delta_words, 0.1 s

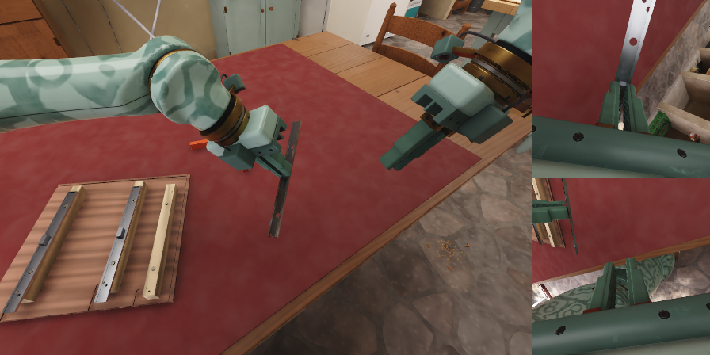R 186 239 232, -47 88 -7, 83 47 31, 14. L 27 297 268, 61 79 7, 76 -55 -33, 7. Base. Head -8 50. Camera 1202, 0 77 64, 100 0 0

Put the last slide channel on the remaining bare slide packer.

R right 34 up 24 near 6 tipaway 5 ccw 8 tipright 13 L left 20 up 7 near 7 tipaway 8 cw 11 tipleft 4 close 7 B500500500 E501500
